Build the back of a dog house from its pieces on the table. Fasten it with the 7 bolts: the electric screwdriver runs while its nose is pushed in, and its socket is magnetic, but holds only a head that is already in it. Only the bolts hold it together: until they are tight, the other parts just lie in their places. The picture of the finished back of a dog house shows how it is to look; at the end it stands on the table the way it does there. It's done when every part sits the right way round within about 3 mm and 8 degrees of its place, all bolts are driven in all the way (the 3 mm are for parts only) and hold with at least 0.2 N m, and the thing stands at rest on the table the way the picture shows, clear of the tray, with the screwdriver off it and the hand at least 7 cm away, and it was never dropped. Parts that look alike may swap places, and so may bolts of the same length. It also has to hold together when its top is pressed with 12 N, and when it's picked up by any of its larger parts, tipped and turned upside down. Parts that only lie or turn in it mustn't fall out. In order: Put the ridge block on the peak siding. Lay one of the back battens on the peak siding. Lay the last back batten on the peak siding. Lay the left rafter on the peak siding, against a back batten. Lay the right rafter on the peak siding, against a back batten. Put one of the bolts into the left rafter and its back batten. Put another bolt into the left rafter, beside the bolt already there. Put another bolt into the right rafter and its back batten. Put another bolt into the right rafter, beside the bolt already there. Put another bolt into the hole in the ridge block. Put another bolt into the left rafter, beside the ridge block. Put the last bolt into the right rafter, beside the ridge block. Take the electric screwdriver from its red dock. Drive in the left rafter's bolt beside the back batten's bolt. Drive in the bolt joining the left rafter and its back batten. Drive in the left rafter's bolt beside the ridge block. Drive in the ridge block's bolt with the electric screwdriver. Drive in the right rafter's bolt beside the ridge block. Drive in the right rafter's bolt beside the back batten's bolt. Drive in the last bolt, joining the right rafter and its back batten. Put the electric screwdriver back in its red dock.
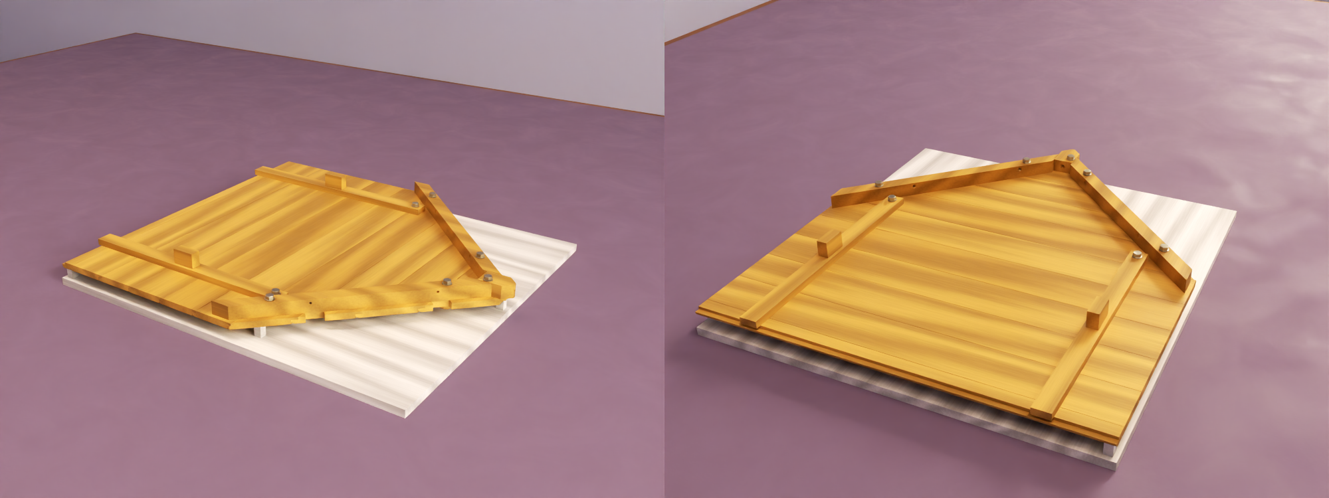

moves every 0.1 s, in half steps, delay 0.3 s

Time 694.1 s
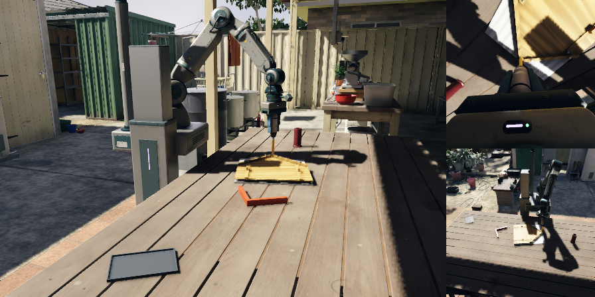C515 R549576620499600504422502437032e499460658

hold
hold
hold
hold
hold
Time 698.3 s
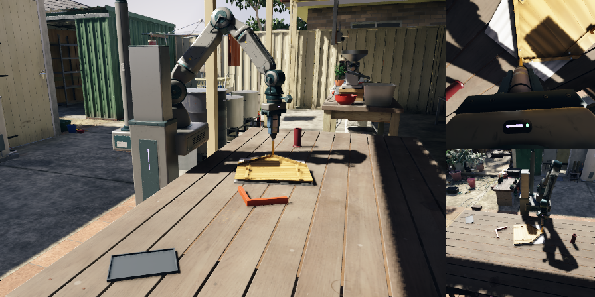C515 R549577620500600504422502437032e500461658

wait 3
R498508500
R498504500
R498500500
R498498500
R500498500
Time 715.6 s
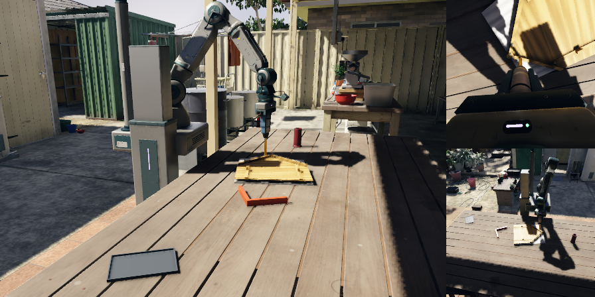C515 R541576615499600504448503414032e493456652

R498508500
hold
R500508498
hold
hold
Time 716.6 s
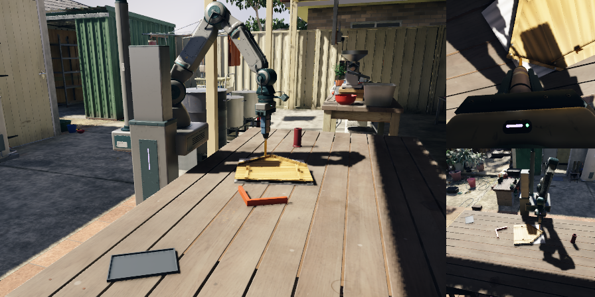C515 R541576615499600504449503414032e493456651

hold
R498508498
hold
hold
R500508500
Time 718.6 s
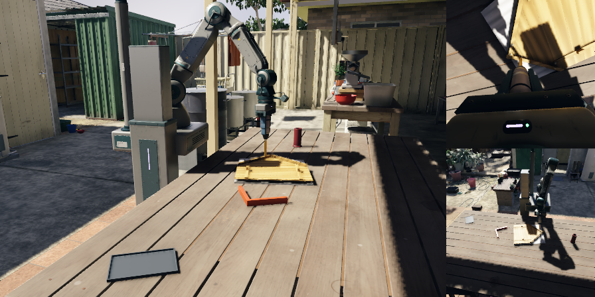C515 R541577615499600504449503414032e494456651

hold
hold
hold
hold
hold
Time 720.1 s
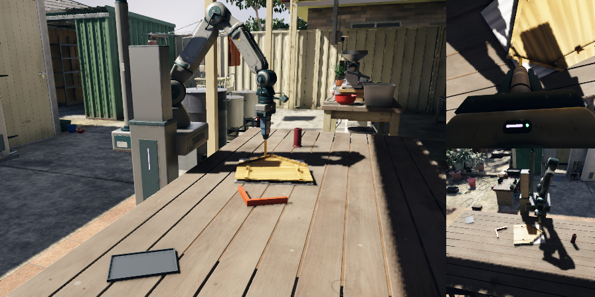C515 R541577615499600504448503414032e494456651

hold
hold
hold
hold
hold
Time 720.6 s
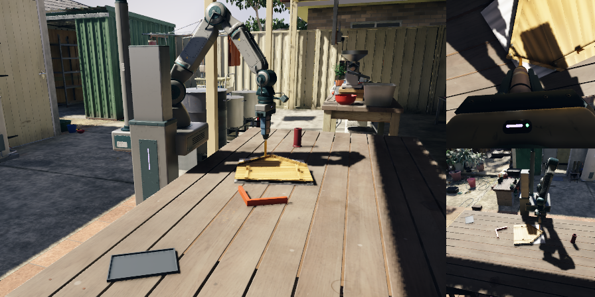C515 R541577615499600504448503414032e494456651

hold
R498504500
R498500498
R500498498
R498498496500500498500
R494500494504500496500
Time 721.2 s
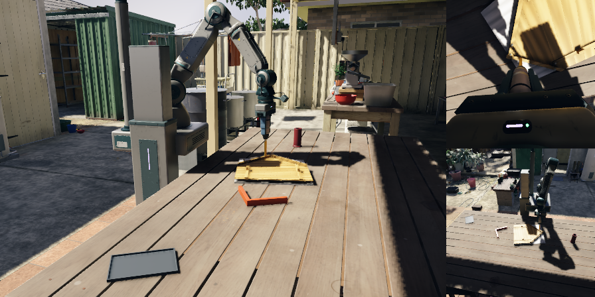C515 R541577615499600504448503414032e494456651

R487502489509500489500
R483502485515500483500
R479504484516502479500
R477506482518502477500
R477508482518500477500
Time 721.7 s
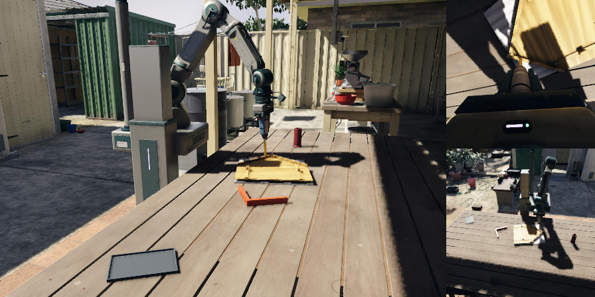C515 R539577614506599510449511415031e491454648

R479510482518498479500
R483508485515500485500
R487506489509500491500
R492500495502500496500
R496494498500500498500
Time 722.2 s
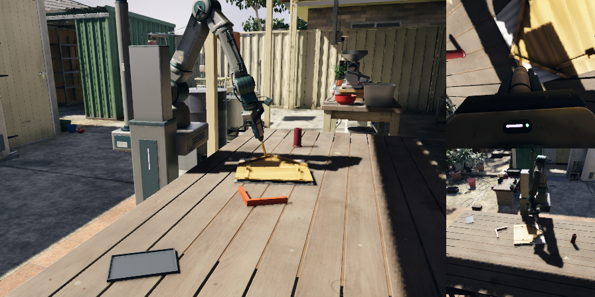C515 R533579609529592527455539420032e482452630

R498490500
R500488500
R500490500
hold
hold
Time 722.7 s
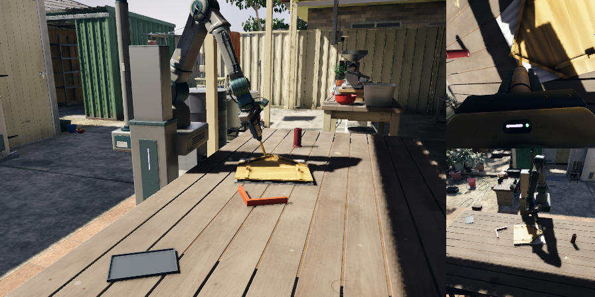C515 R532579608532590530456542421032e480452626

hold
hold
hold
hold
hold
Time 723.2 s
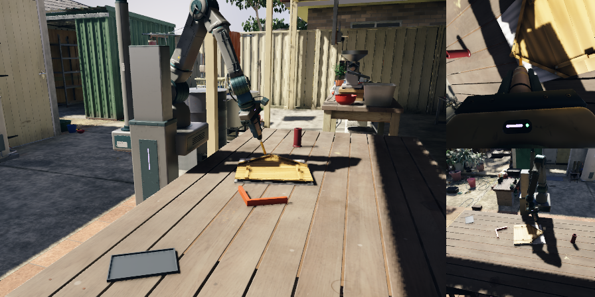C515 R532578608532590530456542421032e480452627

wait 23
R500496500
R498490498498498502500
R496482494496496504500
R491470491492492507500
R487462485487486511500
R480470479481482515500
R476484476477478518500
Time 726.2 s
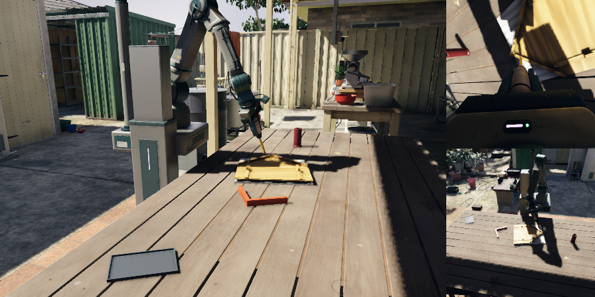C515 R531575607530591528457539419032e479451629

R472492472476474522500
R470496470474472524500
R470502472476476522500
R470508474479480518500
R474512478487488511500
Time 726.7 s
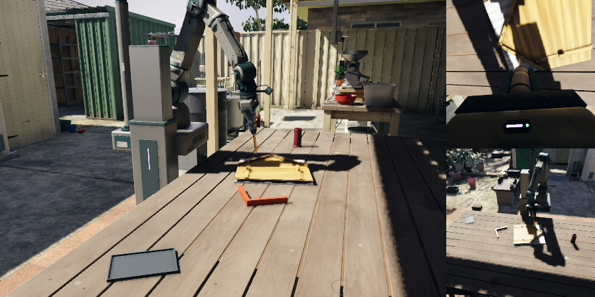C515 R525569601510598514470517406031e476448636

R481512483
R487506491
hold
hold
hold
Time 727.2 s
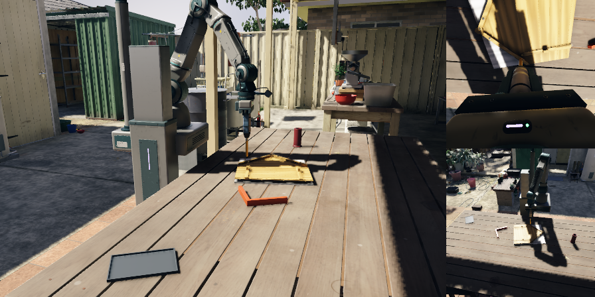C515 R520571595498600502480502402032e479449638

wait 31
R498502502
R496508504
R494512504
R496510502
R498506502
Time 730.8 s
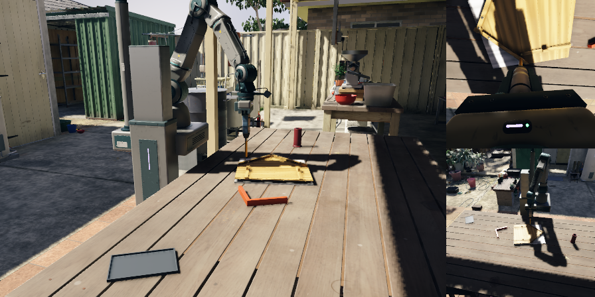C515 R519571595498600502480502402032e478449638

hold
R500500500
R500502500
hold
hold
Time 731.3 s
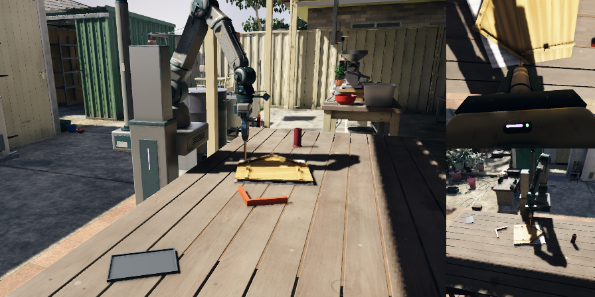C515 R518574596498600502480502402032e480449638

R500504500
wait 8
R498504500
hold
R496506500
hold
hold
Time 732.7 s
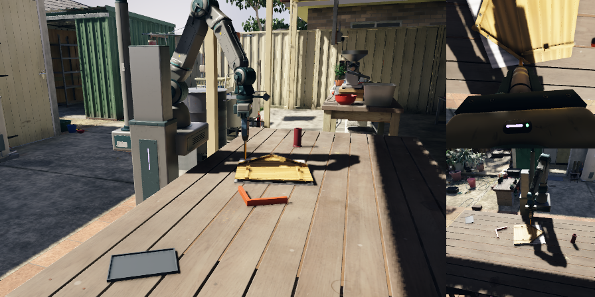C515 R518574596498600502480502402032e480450637

R498506500
hold
R500506500
hold
R500506500
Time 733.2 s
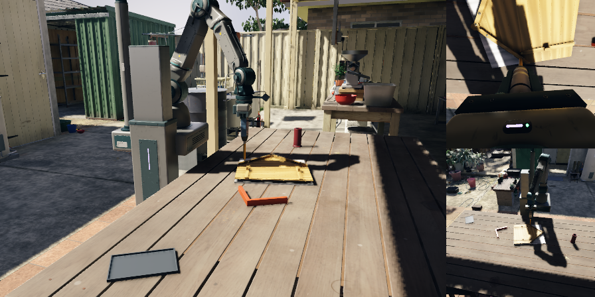C515 R518574596498600502480502402031e480450637

hold
R500506500
hold
hold
R500506500
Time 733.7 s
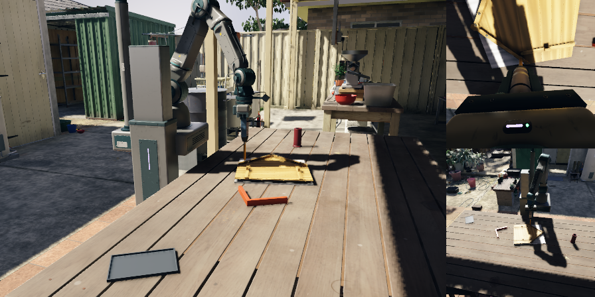C515 R518575595498600503480502402031e480450637

R500508500
hold
hold
hold
hold
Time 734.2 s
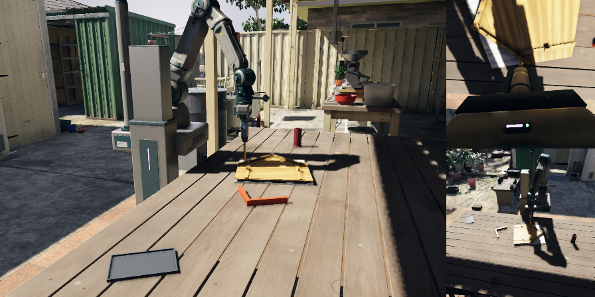C515 R518575595498600503480502402031e481450637

hold
hold
hold
R500506500
hold
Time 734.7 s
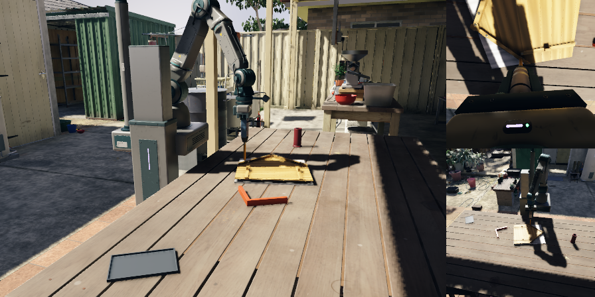C515 R518575595498600503480502402031e481450637

hold
R500506500
R500508500
hold
hold
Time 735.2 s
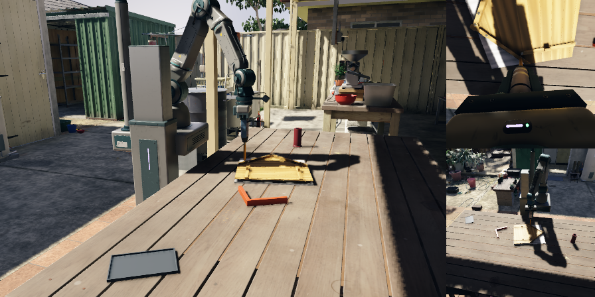C515 R518576595498600503480502402031e481450637

hold
R500508500
hold
hold
hold
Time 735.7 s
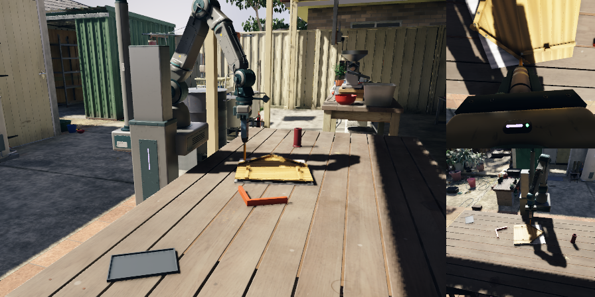C515 R518576595498600503480502402031e481450637

R500508500
hold
hold
hold
hold
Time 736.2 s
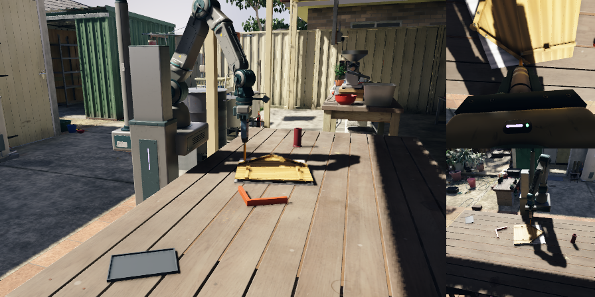C515 R518576595498600503480502402031e481450637

R500508500
hold
hold
hold
hold
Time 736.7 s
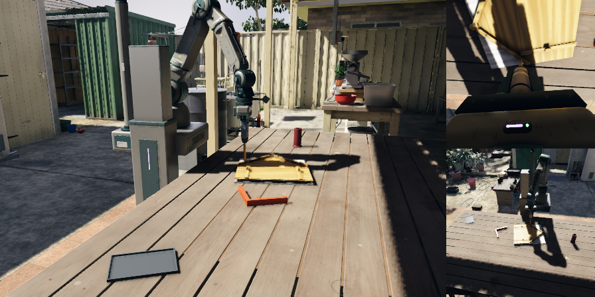C515 R518576595498600503480502402031e482450637

R500508500
hold
hold
hold
hold
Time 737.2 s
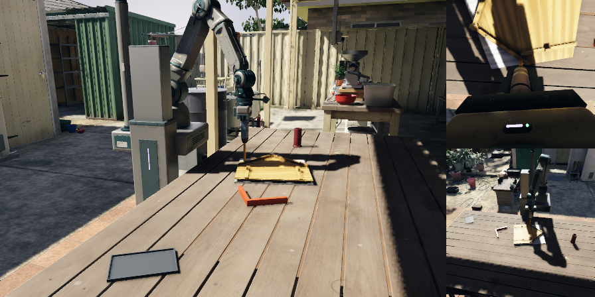C515 R518577595498600503480502402031e482451636

R500508500
hold
hold
hold
hold
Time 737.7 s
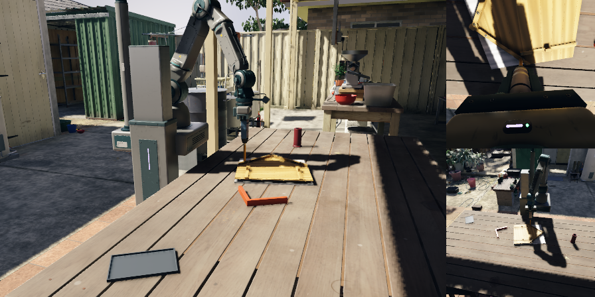C515 R518577595498600503480502402031e482451636

hold
R500508500
hold
hold
hold
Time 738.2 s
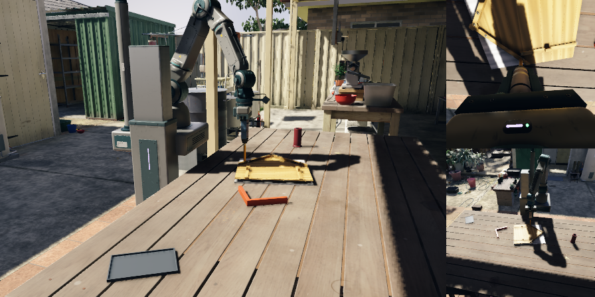C515 R518577595498600503480502402031e482451636

hold
hold
hold
R500508500
hold
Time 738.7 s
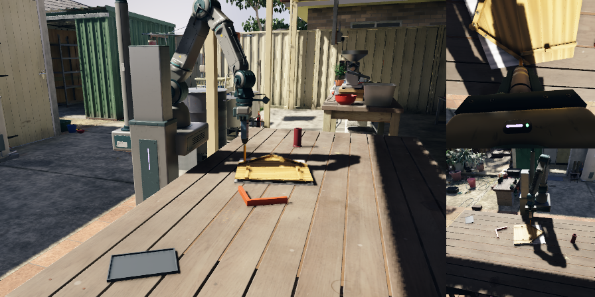C515 R518577595498600503480502402031e482451636

hold
hold
hold
hold
hold
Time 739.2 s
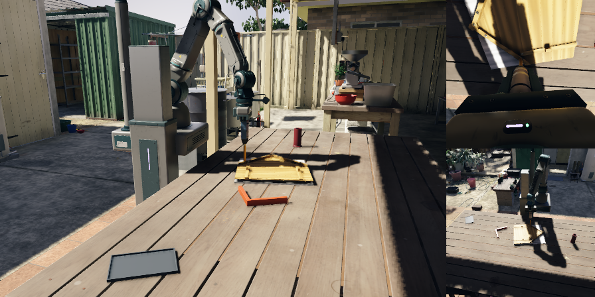C515 R518577595498600503480502402031e482451636

Re515506513
hold
hold
hold
R500506500
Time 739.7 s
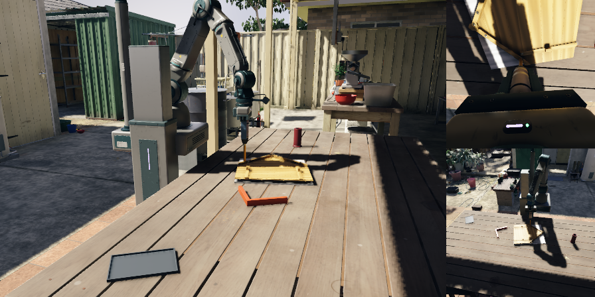C515 R518577595498600503480503402032e483451637

R500502500
R500498500
R500496500
R498498500502500498500
R496500496506500496500
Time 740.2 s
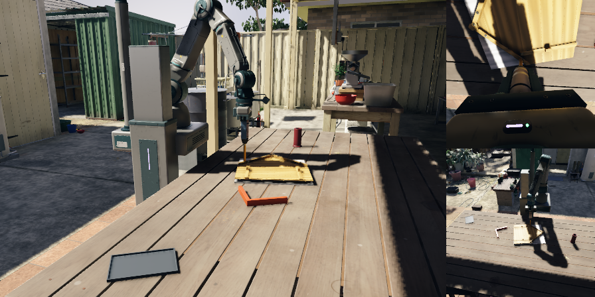C515 R518577595498600503480502402032e483451638

R493500490512500493500
R489500483519500491500
R486502479525500486500
R484504475527500484500
R484506475527500484500
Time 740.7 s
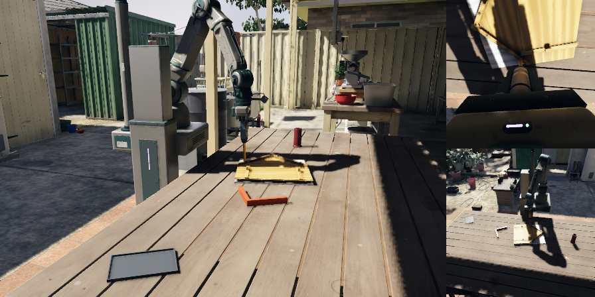C515 R517576594501600507480507402032e481451635

R484508475525500486500
R486506479521500488500
R491504487513500491500
R494500494508500495500
R496494496
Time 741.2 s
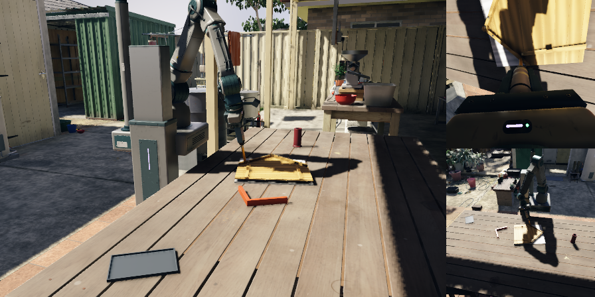C515 R513579588517593532484534407032e478454619

R498490498
R500486500
R500488500
hold
hold
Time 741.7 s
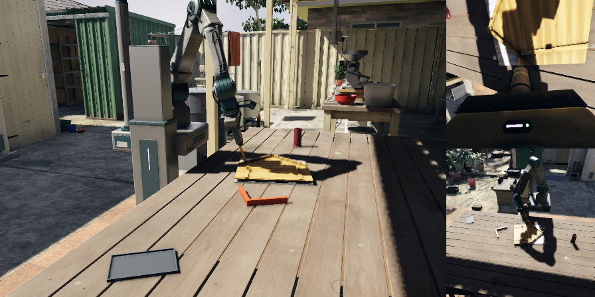C515 R511579586520590538485541410032e477455615

hold
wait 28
R502494502496498500500
R508488503492494503500
R517482509484486505500
R523480512477480510500
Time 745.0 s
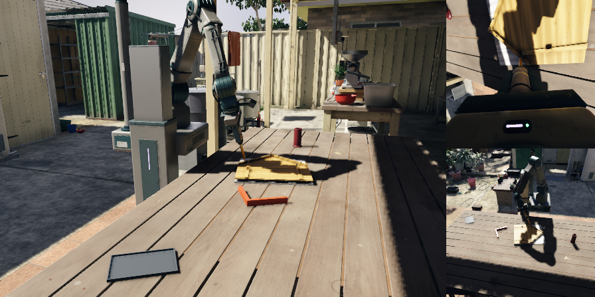C515 R511578586520590538485541410032e477455615

R530484520471474512500
R534488524465470515500
R532494524465472513500
R528496522471476510500
R519500515480482507500
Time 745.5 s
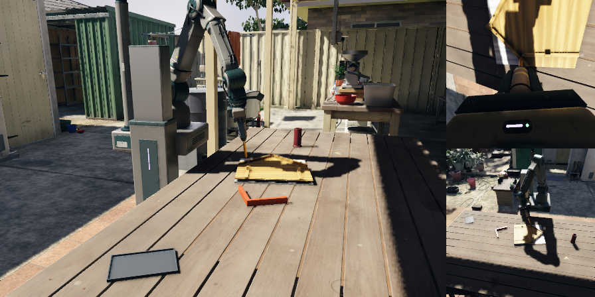C515 R517573588510596525497525403032e477451625

R517504507488490505500
R508504501494496502500
hold
hold
R500498500
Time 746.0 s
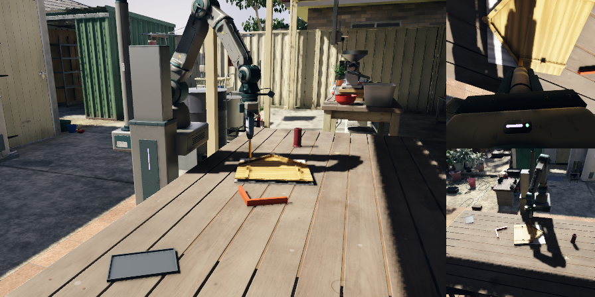C515 R524572593498600503514503401032e481450636

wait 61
R498500500
R492506499
R488510499
R490510499
R494508500
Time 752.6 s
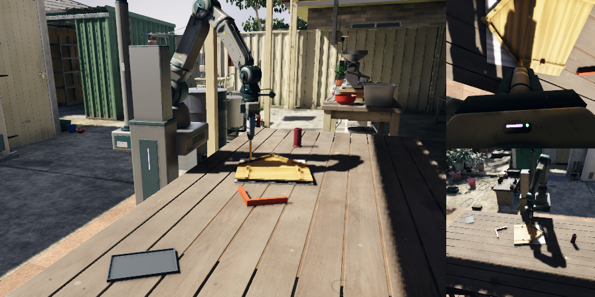C515 R525573593498600502515502401032e482451636

R498506500
hold
R500500500
R500500500
R500502500
